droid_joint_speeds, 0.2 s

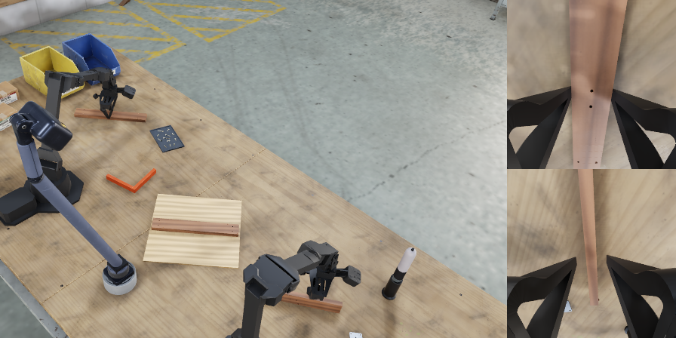R joints -2 -3 124 0 59 57, 361 -478 73, 0 0 -100, 86 52 0, 36. L joints -28 31 86 0 64 -76, 478 692 17, 0 0 -100, 75 66 0, 43. Camera -453 -778 1339, 59 43 -69, 66 -74 10

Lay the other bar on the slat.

[0.01, 0.04, 0.06, 0.00, -0.10, 0.00, 0.45, 0.00, -0.02, -0.03, 0.00, 0.09, 0.00, 0.50]
